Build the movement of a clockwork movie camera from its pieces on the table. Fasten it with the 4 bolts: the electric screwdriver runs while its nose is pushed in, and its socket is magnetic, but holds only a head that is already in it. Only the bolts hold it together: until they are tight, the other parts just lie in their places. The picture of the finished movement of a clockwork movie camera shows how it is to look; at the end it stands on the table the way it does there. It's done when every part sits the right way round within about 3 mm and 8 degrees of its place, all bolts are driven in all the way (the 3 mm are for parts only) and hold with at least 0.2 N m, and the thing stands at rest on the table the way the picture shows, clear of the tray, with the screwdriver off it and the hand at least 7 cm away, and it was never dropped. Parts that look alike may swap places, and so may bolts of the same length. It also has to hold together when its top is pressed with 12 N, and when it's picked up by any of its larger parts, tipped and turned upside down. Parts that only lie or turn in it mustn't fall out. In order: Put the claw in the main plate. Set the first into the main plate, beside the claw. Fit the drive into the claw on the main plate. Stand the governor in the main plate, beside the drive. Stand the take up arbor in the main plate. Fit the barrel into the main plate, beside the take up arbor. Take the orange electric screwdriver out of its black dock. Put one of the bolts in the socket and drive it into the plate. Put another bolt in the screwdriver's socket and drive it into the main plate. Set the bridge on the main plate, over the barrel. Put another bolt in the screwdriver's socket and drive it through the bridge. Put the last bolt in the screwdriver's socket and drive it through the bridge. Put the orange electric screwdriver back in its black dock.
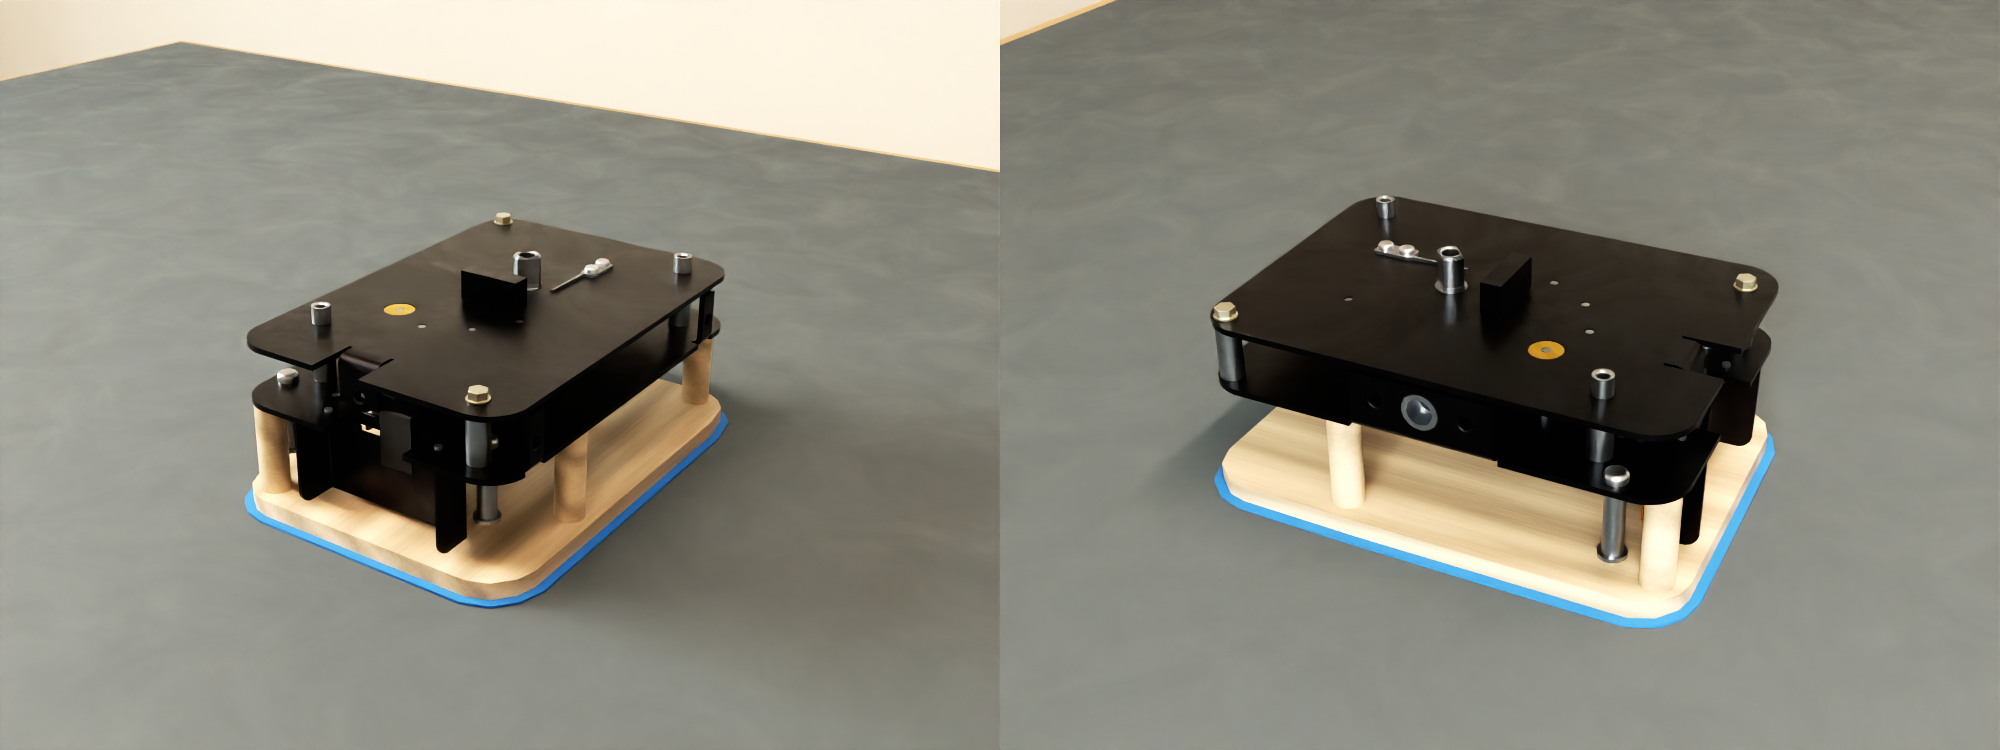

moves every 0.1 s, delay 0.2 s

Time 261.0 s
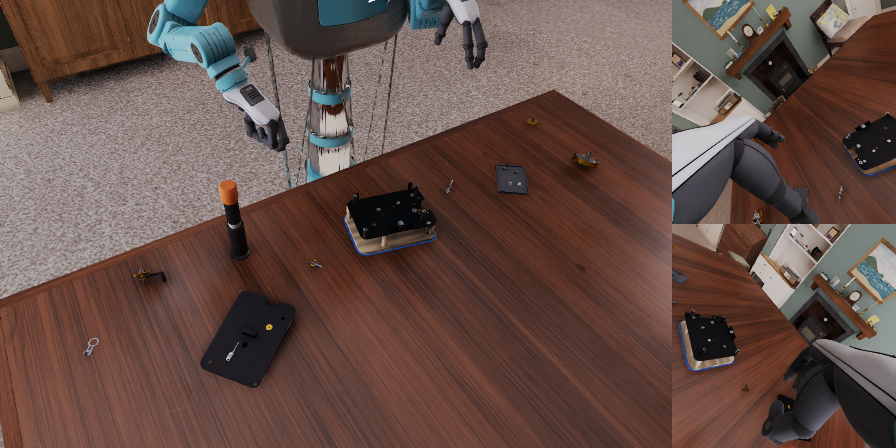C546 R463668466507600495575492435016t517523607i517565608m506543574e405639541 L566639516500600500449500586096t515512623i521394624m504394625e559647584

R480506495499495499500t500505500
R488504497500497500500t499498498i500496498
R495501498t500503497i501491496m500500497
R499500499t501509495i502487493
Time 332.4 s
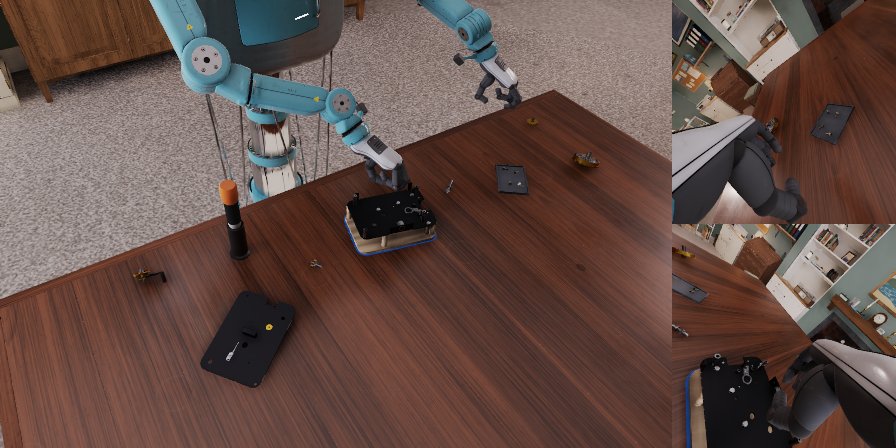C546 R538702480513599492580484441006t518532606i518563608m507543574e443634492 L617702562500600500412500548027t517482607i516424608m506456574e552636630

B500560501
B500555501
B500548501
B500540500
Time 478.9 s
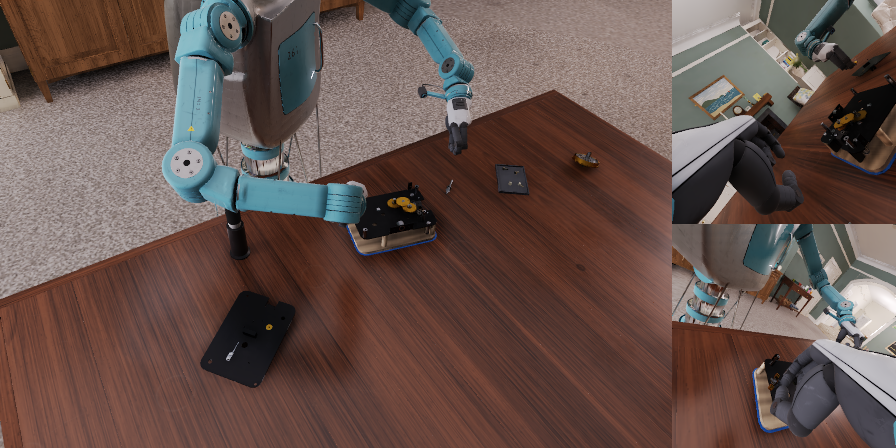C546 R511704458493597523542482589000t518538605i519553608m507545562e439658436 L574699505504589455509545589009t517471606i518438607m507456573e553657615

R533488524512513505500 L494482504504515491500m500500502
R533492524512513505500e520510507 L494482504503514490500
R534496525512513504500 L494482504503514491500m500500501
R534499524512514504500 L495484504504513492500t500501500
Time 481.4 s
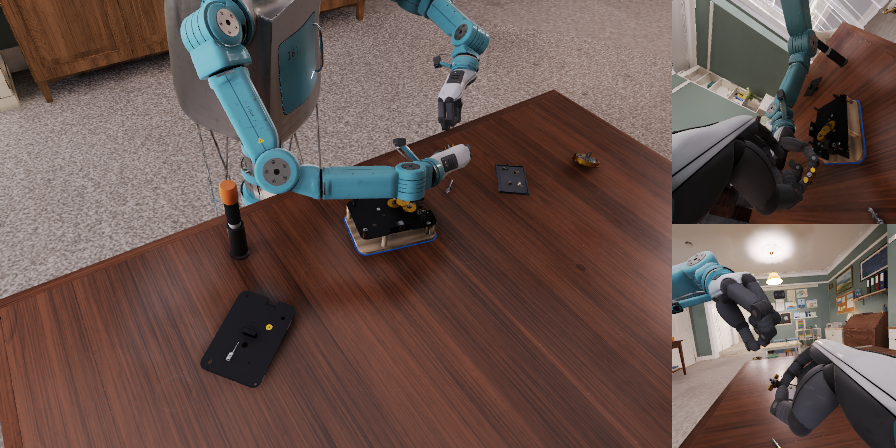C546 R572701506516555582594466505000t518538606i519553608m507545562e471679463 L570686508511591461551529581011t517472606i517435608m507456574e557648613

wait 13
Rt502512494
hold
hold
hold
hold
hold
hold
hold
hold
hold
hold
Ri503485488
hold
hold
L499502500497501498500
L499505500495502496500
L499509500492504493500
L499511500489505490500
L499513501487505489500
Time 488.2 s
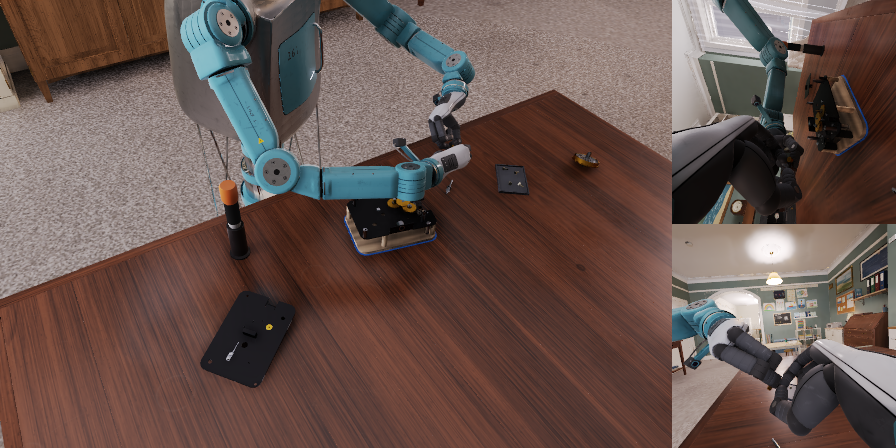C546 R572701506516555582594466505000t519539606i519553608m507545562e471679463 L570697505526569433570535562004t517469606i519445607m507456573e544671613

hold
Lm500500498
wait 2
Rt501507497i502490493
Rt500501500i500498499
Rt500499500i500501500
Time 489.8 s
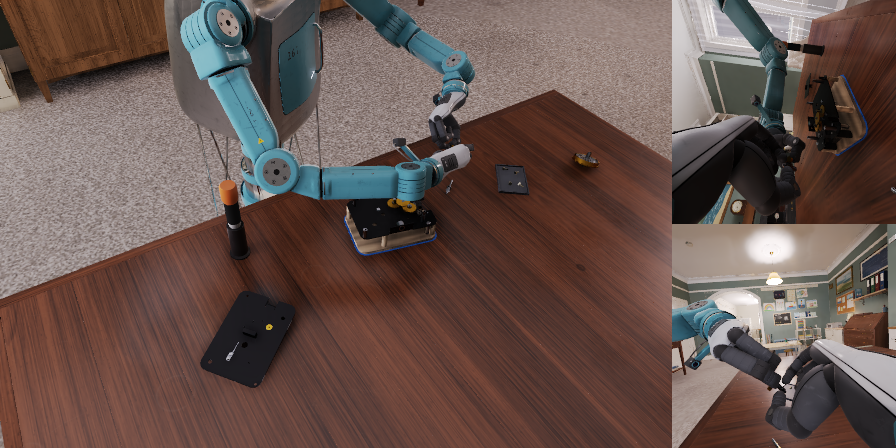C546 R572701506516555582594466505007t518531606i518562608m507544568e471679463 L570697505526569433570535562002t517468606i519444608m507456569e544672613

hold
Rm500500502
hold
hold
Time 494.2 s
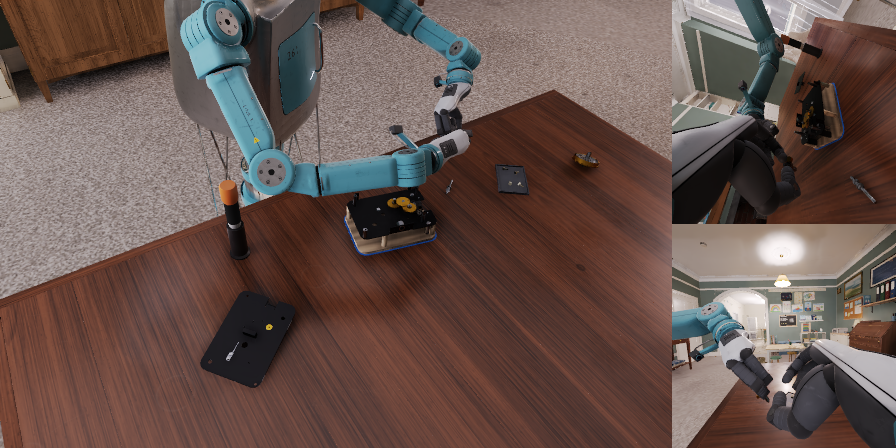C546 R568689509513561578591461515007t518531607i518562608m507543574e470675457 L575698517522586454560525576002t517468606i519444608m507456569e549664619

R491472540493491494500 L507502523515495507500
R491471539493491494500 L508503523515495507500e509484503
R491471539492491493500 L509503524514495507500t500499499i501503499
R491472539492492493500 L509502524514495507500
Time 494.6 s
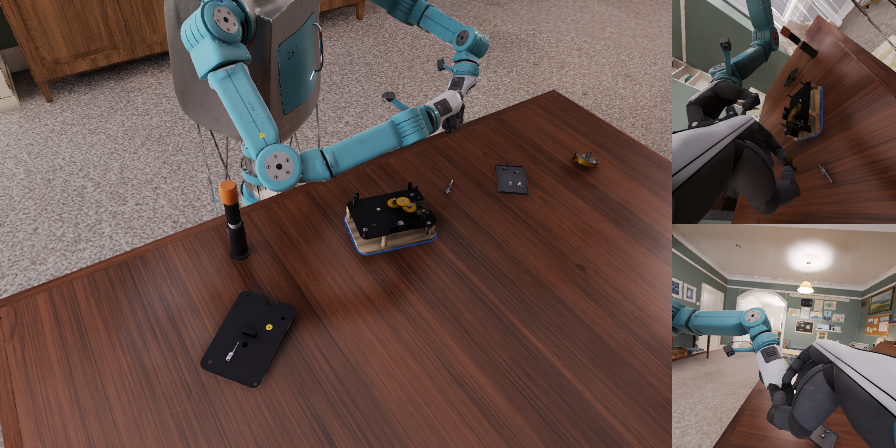C546 R564677526510568572584455531007t518531607i518562608m507543574e475671456 L577700528515596476552513585002t517468606i519444608m507456569e553658621

R490472540492492494500 L508502523515495507500
R490472541492491494500 L508502523515495507500
R491472540492491494500 L508502521513495506500t500498499
R492473539493491494500 L508502519511496505500
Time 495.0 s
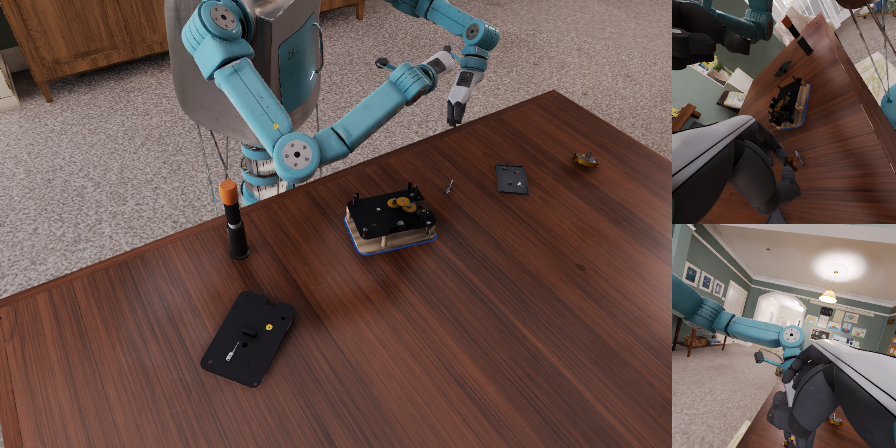C546 R560665543509576564574452546007t518531607i518562608m507543574e485666460 L581701539506600498544499590002t518468606i519445608m507456569e555653621

R492473539493492493500 L505502514509497504500
R492474538493492493500 L503501508506499503500
R492478534493493495500
R493482527494495496500
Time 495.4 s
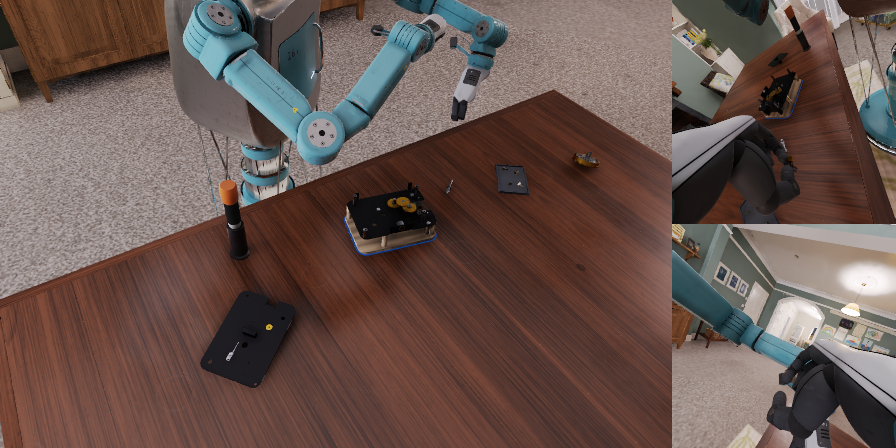C546 R556653559509582557563451561007t518531607i518562608m507543574e497658467 L583702546499599511541490591001t518467606i519445608m507456569e556650620

R495487518496496497500
R498492511
R499497504500499499500
R500499501
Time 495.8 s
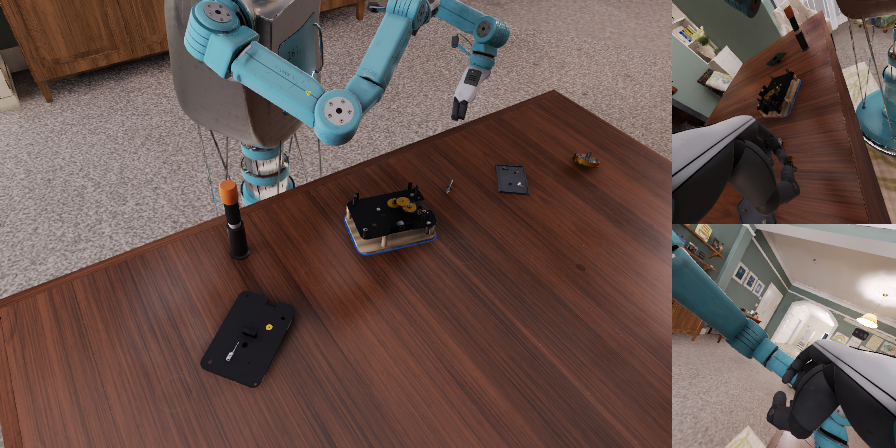C546 R554648568509585552557453567007t518531607i518562608m507544574e503652473 L583702546499599512541490591001t518467606i519445608m507456569e556650619

hold
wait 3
B500500498
B500499491
B499499479
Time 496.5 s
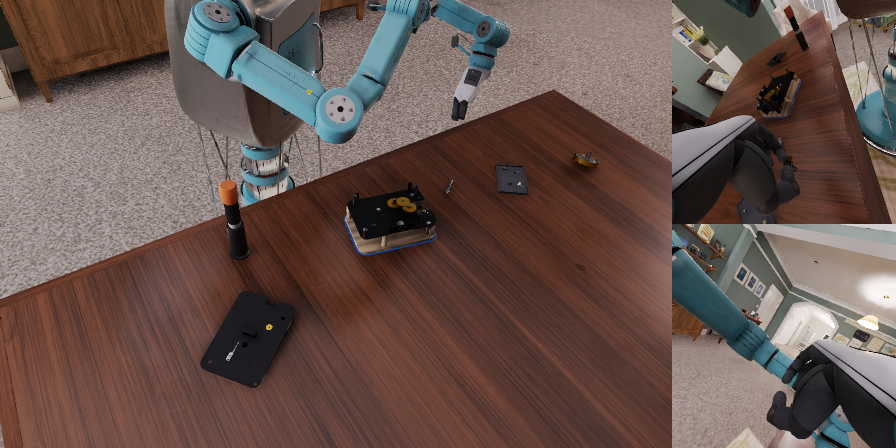C546 R554648568510585552556452567007t518531607i518562608m507544574e503652473 L583702546499599511541490591001t518467606i519445608m507456569e556650619

B499498466
B499497454
B499497444
B499497436
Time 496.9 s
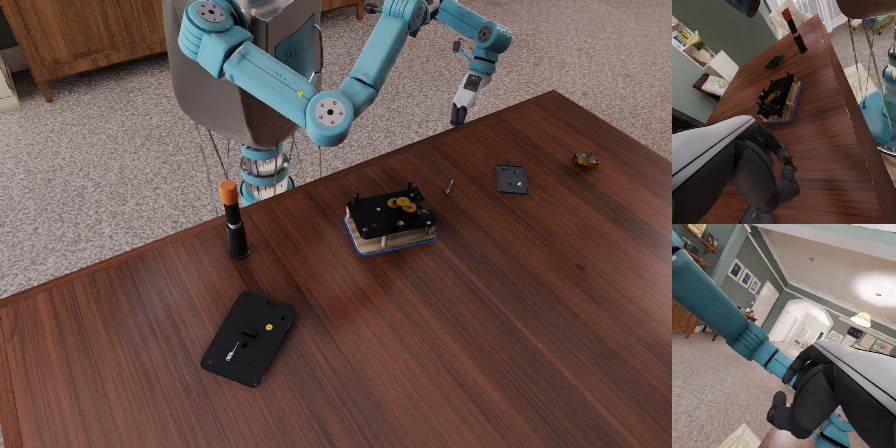C546 R554648559514585551562452563007t518531607i518562608m507544574e493652467 L581702535500599511548490587001t518467606i519445608m507456569e561650607

B498496431
B498495428
B498496428
B499496430
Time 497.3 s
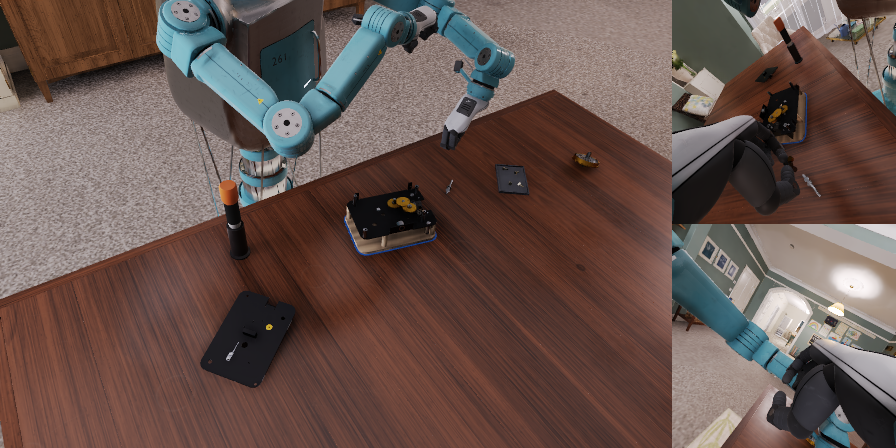C546 R549648537524585547573452549007t518531607i518562608m507544574e470652459 L570702507502599511565490576001t518467606i519445608m507456569e566650581

B499496435
B499497442
B498497450
B499498461
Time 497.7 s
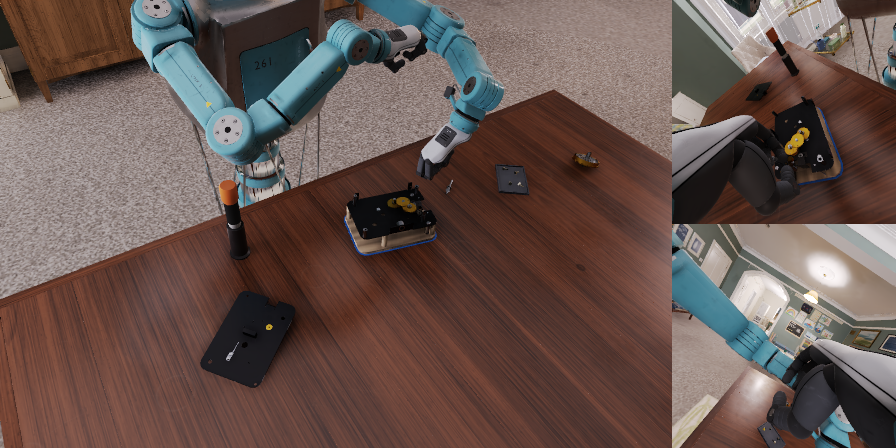C546 R539648514534585541582452532007t518531607i518562608m507544574e446652455 L554702481504599511579490560001t518467606i519445608m507456569e566650555

B500499474
B500499487
hold
hold
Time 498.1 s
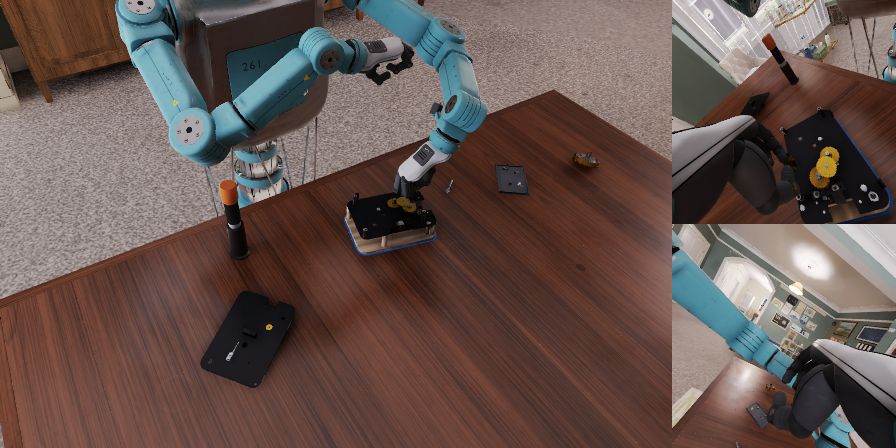C546 R533648504538585537585452523007t518531607i518562608m507544574e436652455 L544702469506599510585490551001t518467606i519445608m507456569e564650544

hold
hold
hold
hold
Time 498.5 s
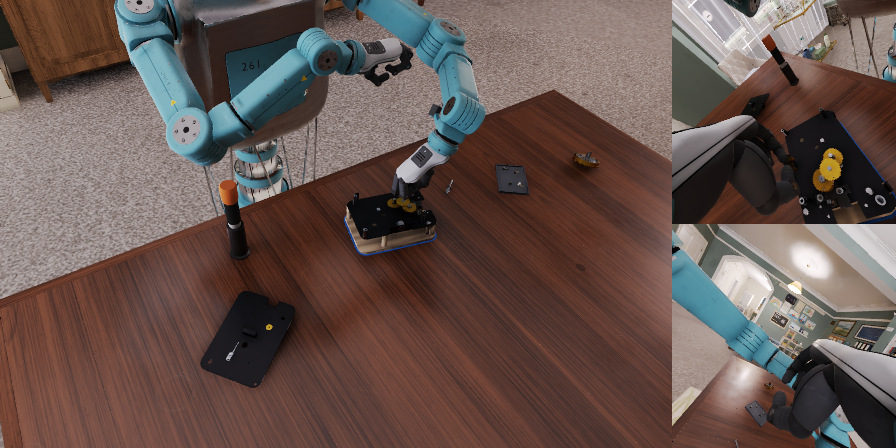C546 R533648504538585537585452523007t518531607i518562608m507544574e436652455 L544702469506599510585490551001t518467606i519445608m507456569e564650545

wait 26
R500499500500502500500
R499498500500505500500
R499497501500509499500
R499496502500512498500
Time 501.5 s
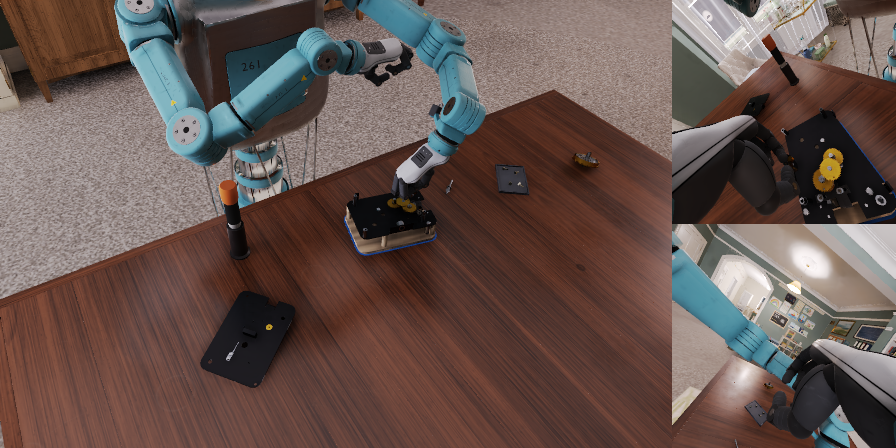C546 R533647504538585536585452521007t518531607i518562608m507544574e436652455 L544702469506599510585490551001t518467606i519445608m507456569e564650545

R499495502500515498500
R499496502500517498500
R499500502500517499500
R499506501500517501500
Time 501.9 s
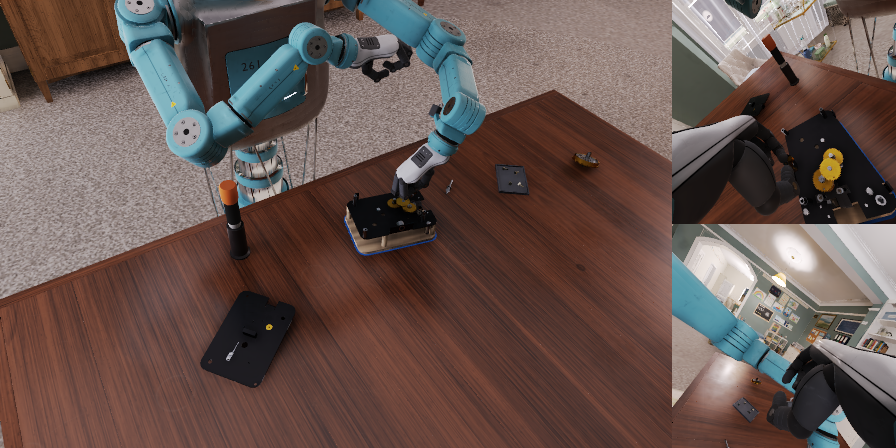C546 R533645504547584528587450504007t518531607i518562608m507544574e436655457 L544702469506599510585490551001t518467606i519445608m507456569e564650545

R500517501500515504500
R501529501500511506500
R501539501501505506500
R501545500500498505500
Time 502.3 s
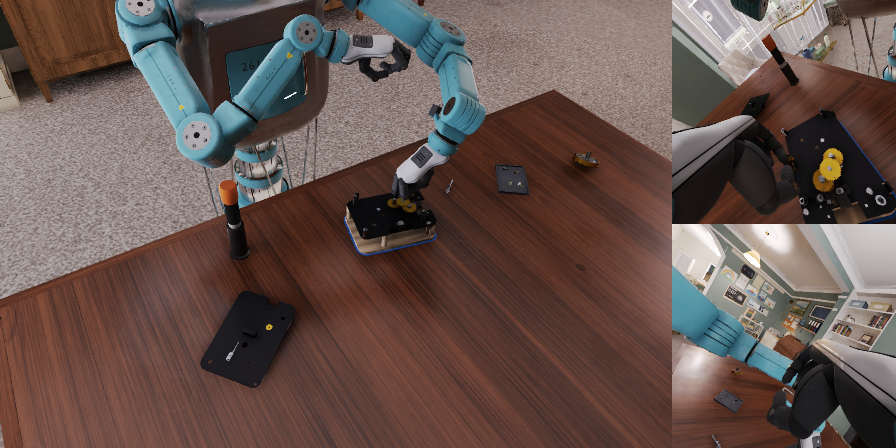C546 R533650504550585517586453484007t518531607i518562608m507544574e439660461 L544702469506599510585490551001t518467606i519445608m507456569e564650545

R501547500499492503500e482513499
R501546501500488501500
R500545500501486500500
R499546499501485499500
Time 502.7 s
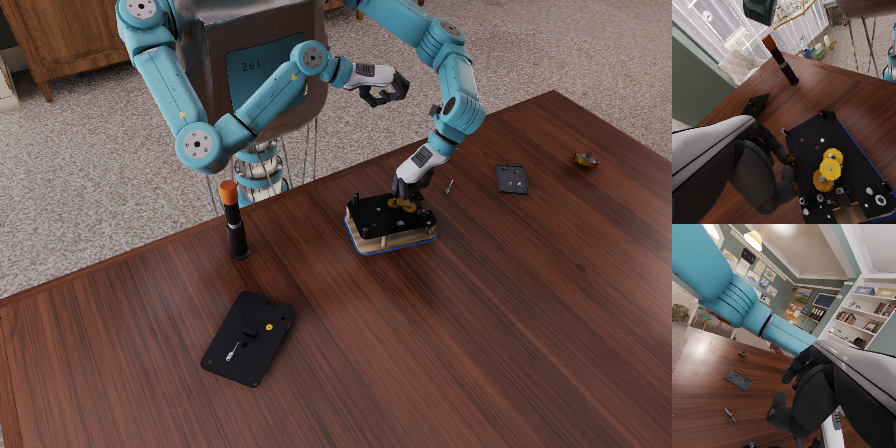C546 R533670505543588519590458488007t518531607i518562608m507544574e432666462 L544702469506599510585490551001t518467606i519445608m507456569e564650545

R500546499501484498500
R501545499501484497500
R501542499501486497500
R500537499502488497500
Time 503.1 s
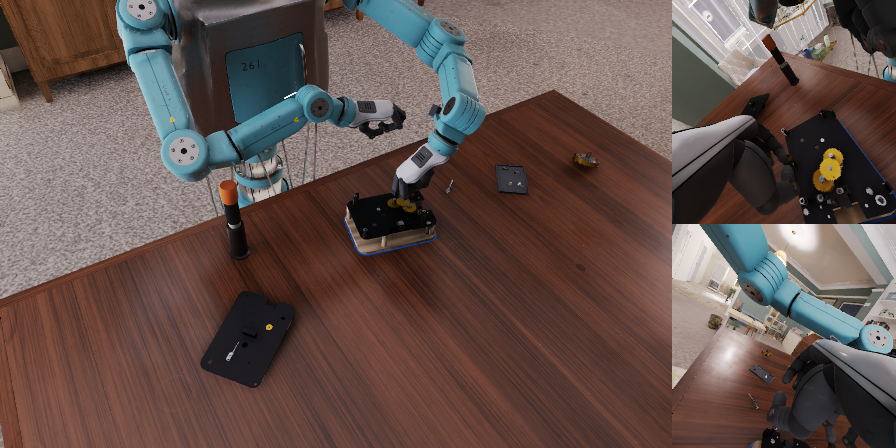C546 R533690505539587530590457509007t518531607i518562608m507544574e426667460 L544702469506599510585490551001t518467606i519445608m507456569e564650545

R500528498501491498500
R500519498500494499500
R500511499
Re502499500
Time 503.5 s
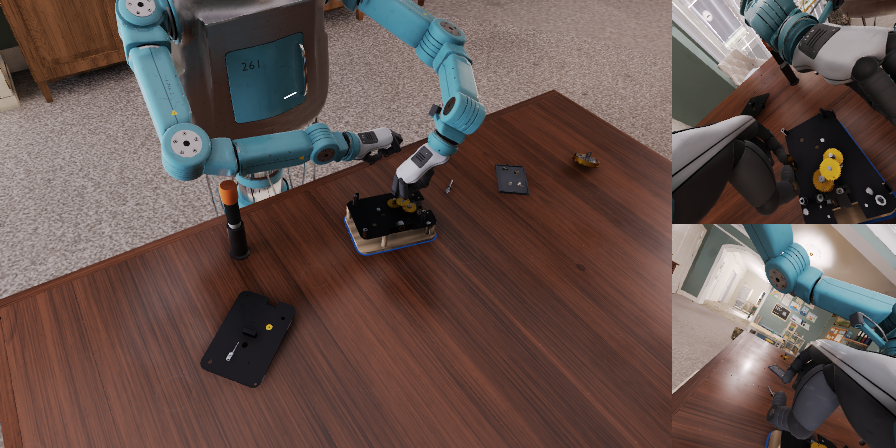C546 R532704505537585537585453523007t518531607i518562608m507544574e429661456 L544702469506599510585490551001t518467606i519445608m507456569e564650545

hold
hold
hold
hold
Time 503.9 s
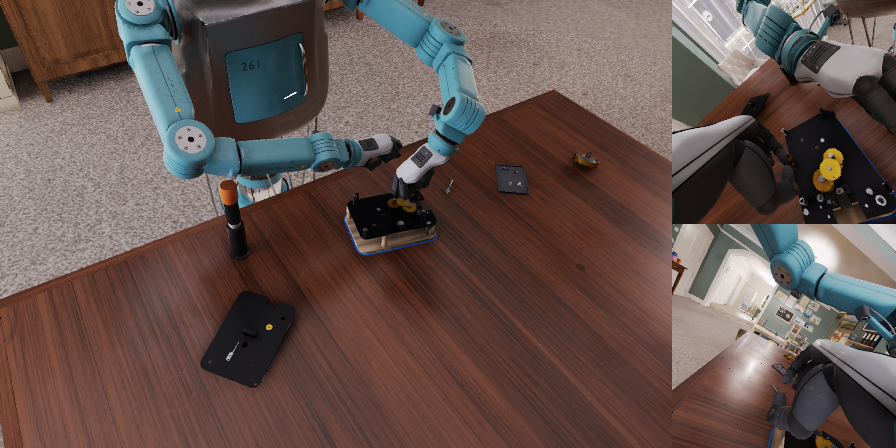C546 R532706505536585537585453524007t518531607i518562608m507544574e430661456 L544702469506599510585490551001t518467606i519445608m507456569e564650545

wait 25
L500500500500499500500
L501501499499497502500
L501502499498494503500
L501504499498493503500
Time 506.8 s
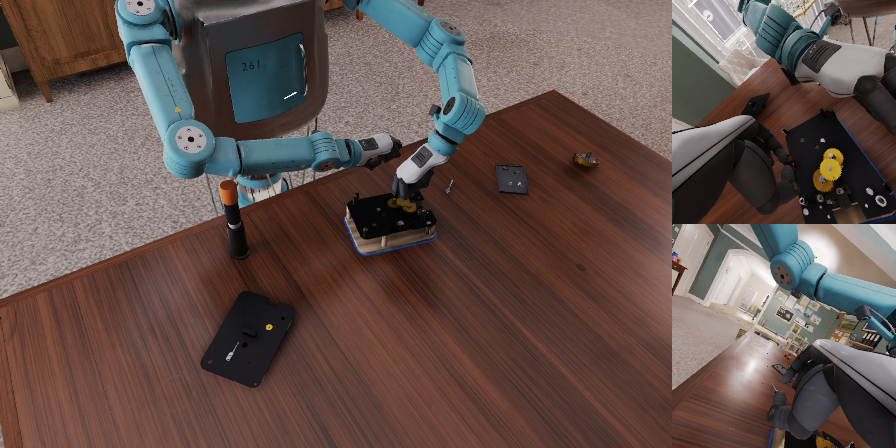C546 R532706505536585538585453524007t518531607i518562608m507544574e430660456 L544702469504599510584491553001t518467606i519445608m507456569e564651545

L501507499499495503500
L501511499499497502500
L500515500
L500516500
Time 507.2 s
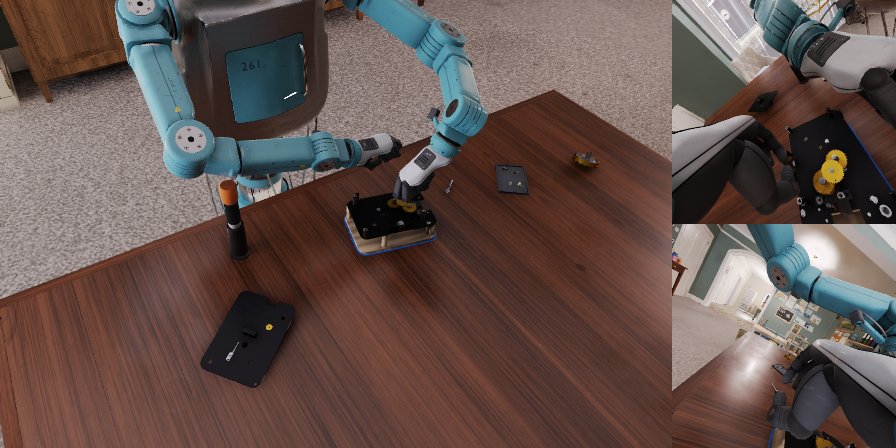C546 R532706505536585538585453524007t518531607i518562608m507544574e430661456 L544705469500600508580496559001t518467606i519445608m507456569e564653547

L500515500
L500515500
L500515500
L500514500
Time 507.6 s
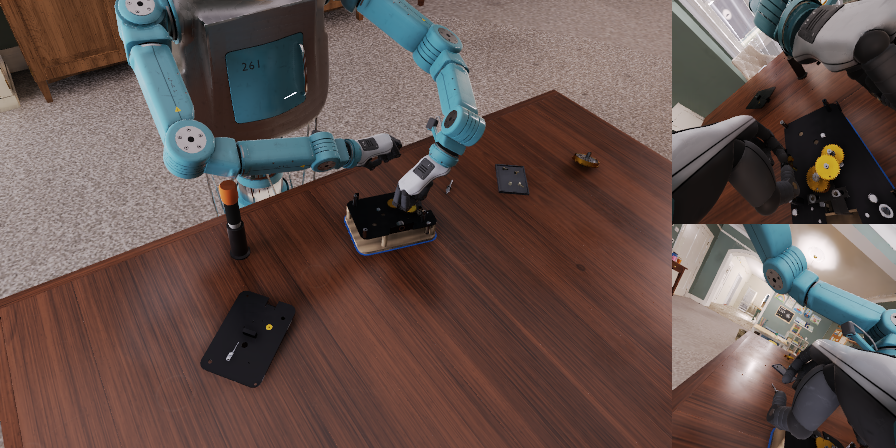C546 R532706505536585537585453524007t518531607i518562608m507544574e430660456 L544712469500600508580496560001t518467606i519445608m507456569e562656547

L500513501
L500510501
L501507501
hold
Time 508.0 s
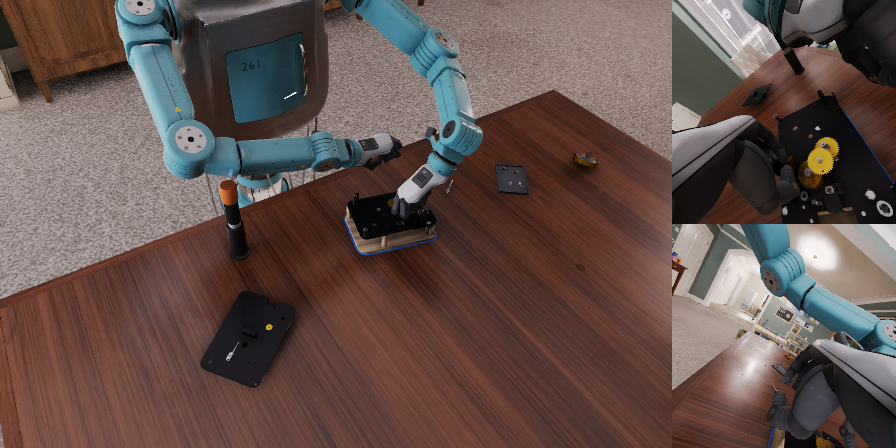C546 R532706505536585537585453524007t518531607i518562608m507544574e430660456 L544717469500600508580496560001t518467606i519445608m507456569e561658547

hold
hold
hold
Le489518501
hold
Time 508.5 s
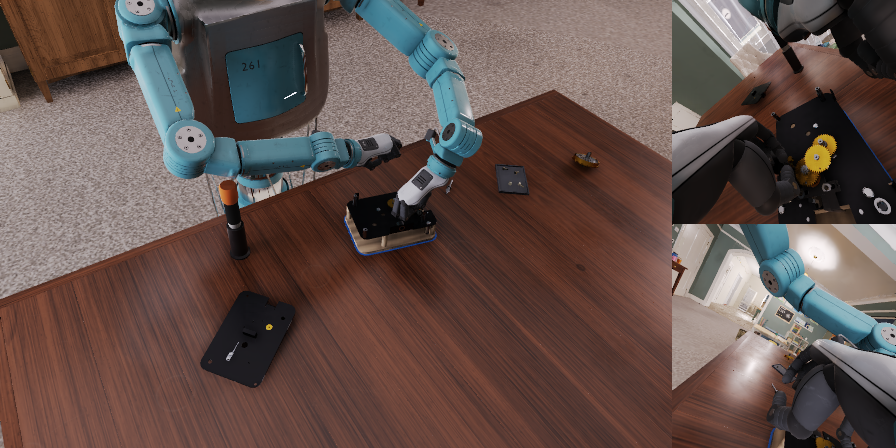C546 R532706505536585538585453524007t518531607i518562608m507544574e430661456 L544718469500600508580496560001t518467606i519445608m507456569e561658547

hold
L500499500
hold
hold
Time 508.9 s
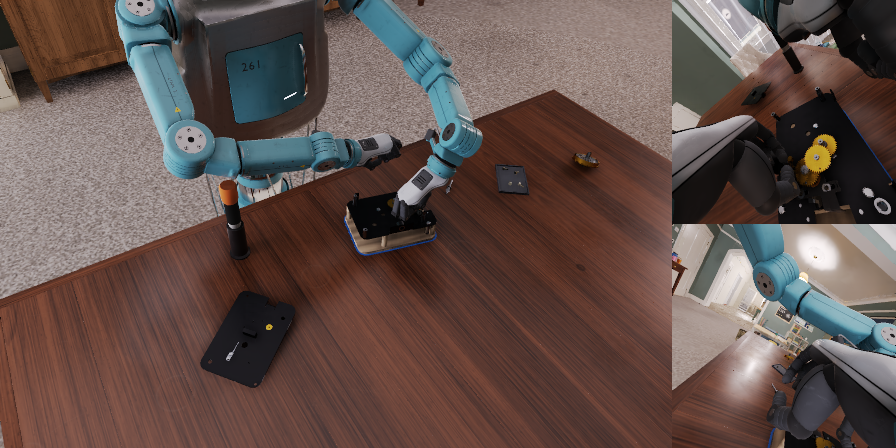C546 R532706505536585537585453524007t518531607i518562608m507544574e430661456 L544718469500600507580496560001t518467606i519445608m507456569e558663547

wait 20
L501500500500499501500
L501501501499498501500
hold
L500501500
L500501500
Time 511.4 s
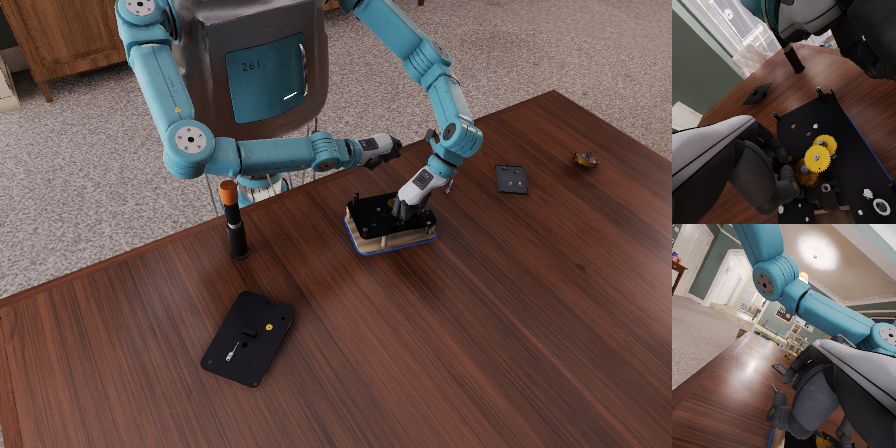C546 R532706505536585538585453524007t518531607i518562608m507544574e430661456 L544718469499600507579497561001t518467606i519445608m507456569e558663548

L500501500
L500501500
hold
hold
hold
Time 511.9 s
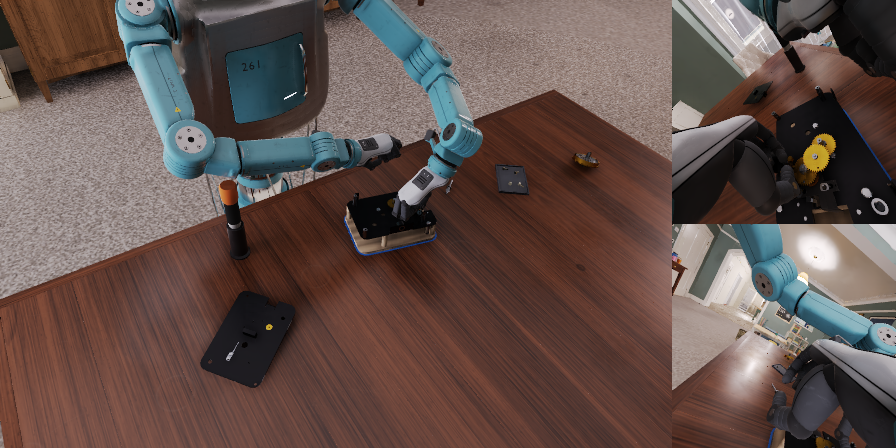C546 R532706505536585538585453524007t518531607i518562608m507544574e430661456 L544719469499600507579497561001t518467606i519445608m507456569e558664548

L500501500
hold
L500501500
hold
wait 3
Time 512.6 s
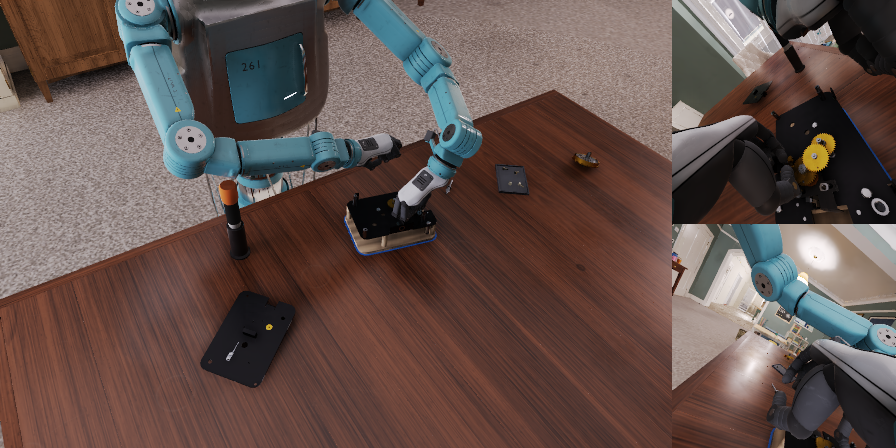C546 R532706505536585538585453524007t518531607i518562608m507544574e430661456 L544719469499600507579497561001t518467606i519445608m507456569e558664548

hold
Le489513499
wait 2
Lt500498499i500503498
hold
